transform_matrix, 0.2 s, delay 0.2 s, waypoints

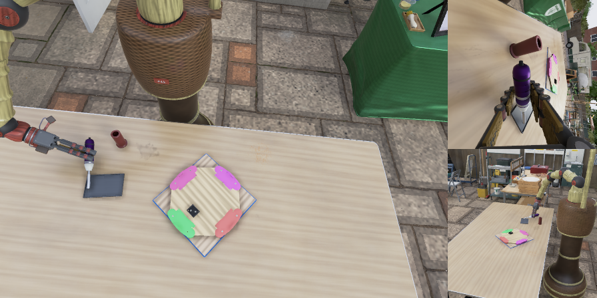R 493 -269 62, 5 82 -57, 21 54 81, 34. Base. Camera 858 241 959, -45 4 -89, -7 99 8
matrix: -0.976 0.212 0.054 0.493 0.164 0.545 0.822 -0.269 0.145 0.811 -0.566 0.062; gripper: 0.034
base: 0.000 0.000 0.000

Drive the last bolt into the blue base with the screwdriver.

matrix: -0.976 0.213 0.054 0.494 0.163 0.540 0.825 -0.268 0.147 0.814 -0.562 0.064; gripper: 0.020
